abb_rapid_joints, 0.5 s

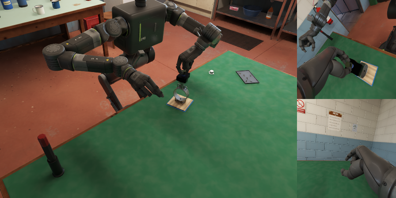R joints 42 86 -42 127 1 -40 117, 531 -344 285, 74 30 -59, 67 -41 62, 20, tips 15 22 124, 15 71 125, 7 43 74, -10 41 66, -22 39 60. L joints 76 13 -55 90 96 -90 -42, 419 -51 219, 1 -3 -100, 40 91 -3, 17, tips 15 -32 124, 24 -63 125, 6 -64 125, -10 -42 60, -21 -40 54. Torso joints 246. Base. Camera 1007 -841 835, -57 52 -64, 67 74 0
T_ROB_R: MoveAbsJ [42.0,85.5,-42.2,126.9,0.9,-40.4,116.5], vmax, fine, tool0;
T_ROB_R: g_MoveTo 19.9;
T_ROB_R: Set_thumb [15.0,22.4,123.8];
T_ROB_R: Set_index [15.3,71.2,125.2];
T_ROB_R: Set_middle [6.5,43.3,73.7];
T_ROB_R: Set_ring [-10.0,40.6,65.9];
T_ROB_R: Set_little [-21.6,39.2,59.8];
T_ROB_L: MoveAbsJ [76.0,13.3,-54.6,90.1,96.0,-90.3,-41.7], vmax, fine, tool0;
T_ROB_L: g_MoveTo 16.7;
T_ROB_L: Set_thumb [15.3,-31.9,123.6];
T_ROB_L: Set_index [23.9,-63.3,124.9];
T_ROB_L: Set_middle [6.2,-63.8,125.0];
T_ROB_L: Set_ring [-9.9,-41.7,59.7];
T_ROB_L: Set_little [-21.4,-40.1,54.0];
Set_torso [246.5];
Set_base [0.0,0.0,0.0];

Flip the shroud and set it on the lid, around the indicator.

T_ROB_R: g_MoveTo 20.1;
T_ROB_R: Set_thumb [15.1,22.1,123.8];
T_ROB_R: Set_index [15.3,71.0,125.2];
T_ROB_R: Set_middle [6.5,43.6,73.5];
T_ROB_R: Set_ring [-10.0,41.1,65.1];
T_ROB_R: Set_little [-21.5,39.7,59.3];
T_ROB_L: MoveAbsJ [75.5,13.5,-54.8,90.4,95.7,-90.0,-41.8], vmax, fine, tool0;
T_ROB_L: g_MoveTo 2.2;
T_ROB_L: Set_thumb [16.2,-35.8,122.6];
T_ROB_L: Set_index [23.5,-61.3,124.3];
T_ROB_L: Set_middle [6.1,-62.8,124.5];
T_ROB_L: Set_ring [-10.0,-40.9,60.2];
T_ROB_L: Set_little [-21.3,-40.1,53.9];
Set_base [-0.1,-0.1,0.0];
